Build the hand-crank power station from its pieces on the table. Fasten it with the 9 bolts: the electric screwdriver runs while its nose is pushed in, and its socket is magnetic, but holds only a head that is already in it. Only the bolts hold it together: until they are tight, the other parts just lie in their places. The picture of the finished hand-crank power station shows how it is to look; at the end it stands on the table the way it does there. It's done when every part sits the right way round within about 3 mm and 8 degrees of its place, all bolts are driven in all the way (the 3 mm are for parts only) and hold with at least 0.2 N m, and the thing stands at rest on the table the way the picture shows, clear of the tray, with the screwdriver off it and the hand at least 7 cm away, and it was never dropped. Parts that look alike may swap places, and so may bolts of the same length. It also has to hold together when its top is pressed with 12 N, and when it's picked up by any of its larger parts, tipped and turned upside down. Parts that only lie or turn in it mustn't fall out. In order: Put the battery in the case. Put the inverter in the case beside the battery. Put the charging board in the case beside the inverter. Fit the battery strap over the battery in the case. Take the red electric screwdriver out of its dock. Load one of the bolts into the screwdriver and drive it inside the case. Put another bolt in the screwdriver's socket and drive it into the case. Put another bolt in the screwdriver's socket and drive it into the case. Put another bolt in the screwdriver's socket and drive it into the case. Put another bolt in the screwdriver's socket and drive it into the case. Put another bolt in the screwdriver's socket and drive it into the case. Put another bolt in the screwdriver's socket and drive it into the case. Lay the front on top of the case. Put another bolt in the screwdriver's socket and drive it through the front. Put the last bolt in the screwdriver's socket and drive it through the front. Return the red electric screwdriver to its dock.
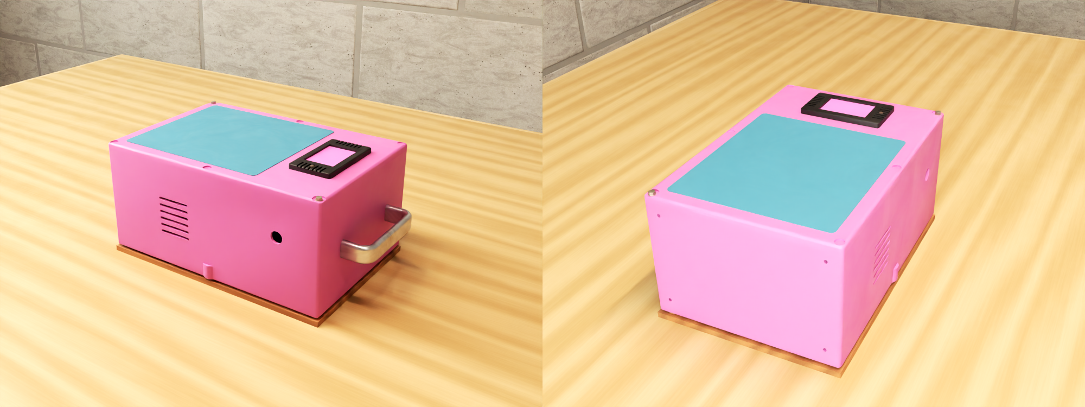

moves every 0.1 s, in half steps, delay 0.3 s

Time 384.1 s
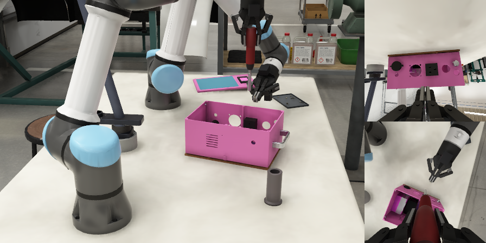C522 R554588643500600501600500502037 L559640651459529413590496456002

L493498491
L499500497
hold
hold
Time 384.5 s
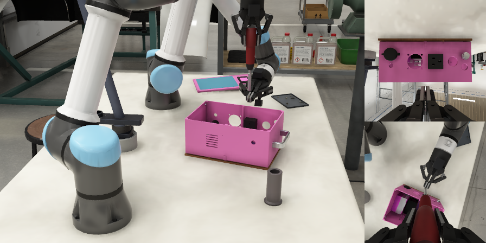C522 R554588643500600501600500502037 L555638646462518409592500461002

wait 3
R499502502
R499512502
R500518500
R500518500
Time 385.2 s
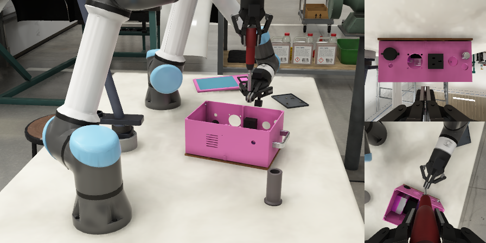C522 R554588643500600501600500502037 L555638646462518409592500461002

R500512500500482500500
R500506500500446500500
R500502500500420500500
R500500500500412500500
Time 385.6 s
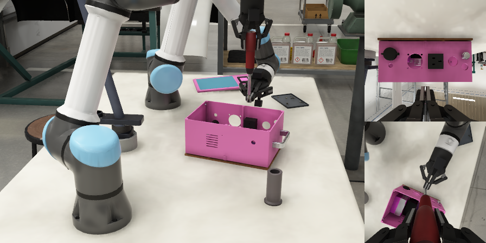C522 R553593643500600501600500507037 L555638646462518409592500461002

R500500500500410500500
R500498500500408500500
R500498500500408500500
R502498501500408500500
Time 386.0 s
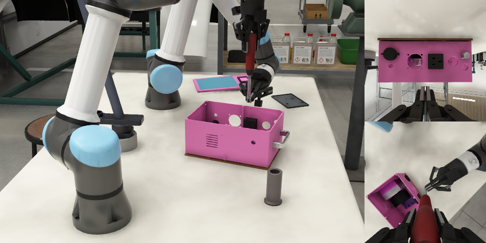C522 R554593643500600501575500566037 L555638646462518409592500461002

R502498501500410500500
R500498500500432500500
R500500500500504500500
R500500500500564500500
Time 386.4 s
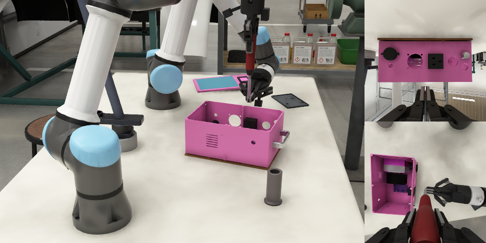C522 R554593643499600500514500599037 L555638646462518409592500461001

R500500500500588500500
R500498500500592500500
R500498500500592500500
R500498500500592500500
